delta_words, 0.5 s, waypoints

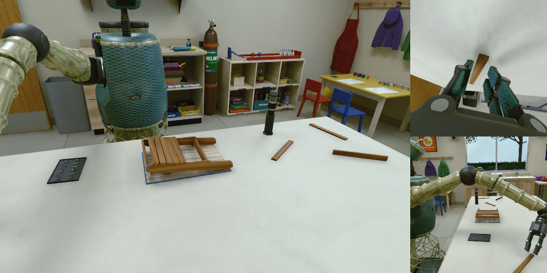R -585 471 408, -60 77 24, -37 0 -93, 34. Base. Camera 517, 1 45 89, 100 -2 0

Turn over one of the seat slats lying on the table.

R down 11
